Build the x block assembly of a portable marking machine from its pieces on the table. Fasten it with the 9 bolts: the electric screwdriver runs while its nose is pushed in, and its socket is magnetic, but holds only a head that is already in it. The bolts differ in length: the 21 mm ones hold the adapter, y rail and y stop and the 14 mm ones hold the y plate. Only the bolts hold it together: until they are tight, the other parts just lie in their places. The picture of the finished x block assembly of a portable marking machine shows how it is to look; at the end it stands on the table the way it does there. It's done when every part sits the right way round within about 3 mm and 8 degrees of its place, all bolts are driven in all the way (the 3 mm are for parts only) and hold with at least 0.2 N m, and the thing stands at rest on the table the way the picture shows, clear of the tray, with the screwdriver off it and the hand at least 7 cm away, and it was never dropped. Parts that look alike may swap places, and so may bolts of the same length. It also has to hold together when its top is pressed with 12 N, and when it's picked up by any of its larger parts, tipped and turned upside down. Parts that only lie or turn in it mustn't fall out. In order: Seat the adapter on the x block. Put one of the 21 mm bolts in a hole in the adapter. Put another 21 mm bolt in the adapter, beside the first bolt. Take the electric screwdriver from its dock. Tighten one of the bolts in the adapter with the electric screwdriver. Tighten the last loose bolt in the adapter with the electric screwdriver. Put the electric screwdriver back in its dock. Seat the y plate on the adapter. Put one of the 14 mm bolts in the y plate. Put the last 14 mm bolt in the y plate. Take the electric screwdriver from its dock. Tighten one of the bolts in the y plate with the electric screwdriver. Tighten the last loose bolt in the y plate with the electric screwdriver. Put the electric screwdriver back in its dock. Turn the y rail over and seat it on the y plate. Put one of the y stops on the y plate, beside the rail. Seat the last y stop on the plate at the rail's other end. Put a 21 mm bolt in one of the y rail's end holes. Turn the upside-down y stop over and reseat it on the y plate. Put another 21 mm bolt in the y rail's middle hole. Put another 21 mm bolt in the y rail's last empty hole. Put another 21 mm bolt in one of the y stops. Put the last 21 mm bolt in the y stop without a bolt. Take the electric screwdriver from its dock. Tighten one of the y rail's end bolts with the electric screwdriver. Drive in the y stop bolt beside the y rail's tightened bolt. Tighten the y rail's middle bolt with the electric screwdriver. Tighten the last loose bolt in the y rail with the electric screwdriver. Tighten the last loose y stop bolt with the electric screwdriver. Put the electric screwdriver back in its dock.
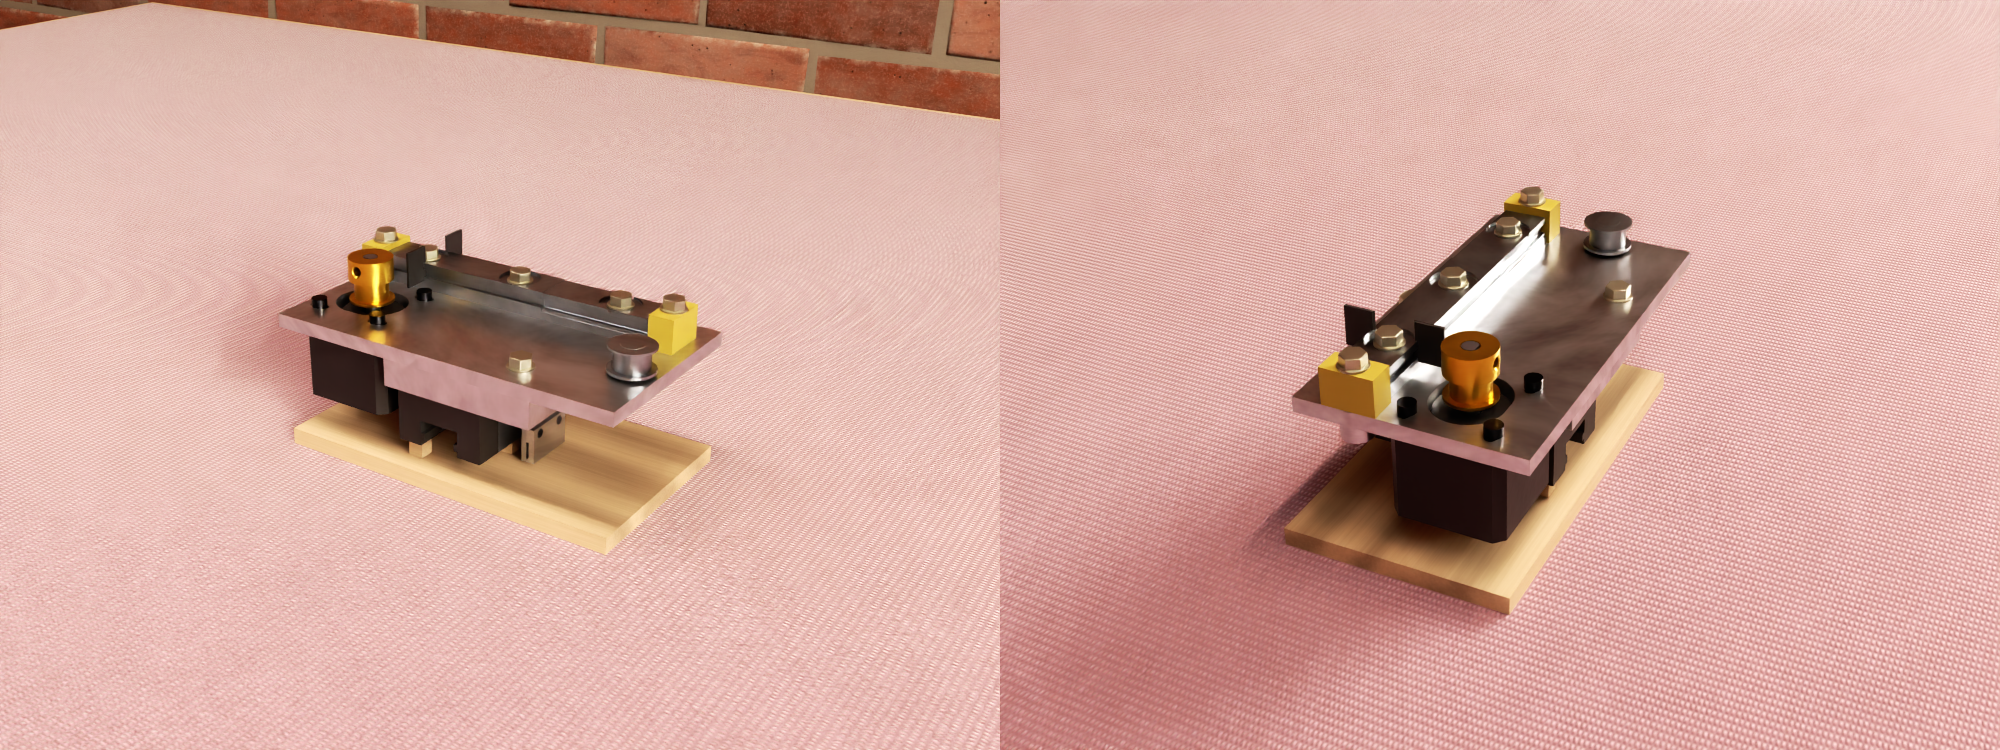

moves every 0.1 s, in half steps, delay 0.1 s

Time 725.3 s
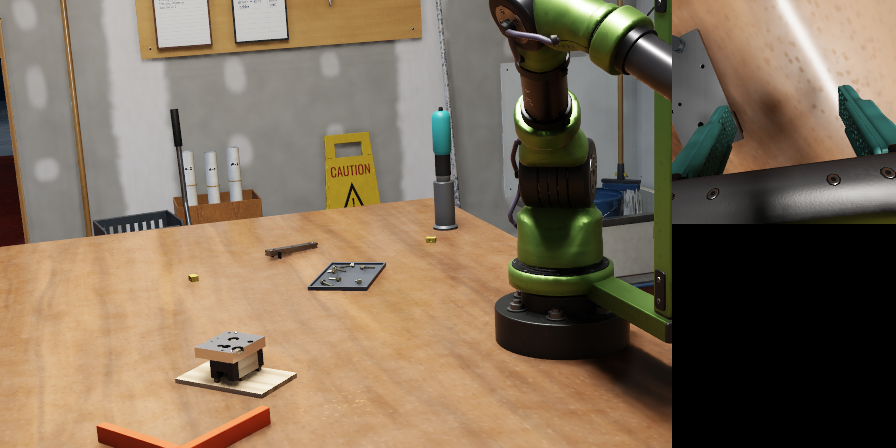C512 R591592452492597479401495516094e550502519

R592504497494476494500e508534469
R577504500494480494500e506532475
R555502499496486495500
R536500500497492497500e503518486
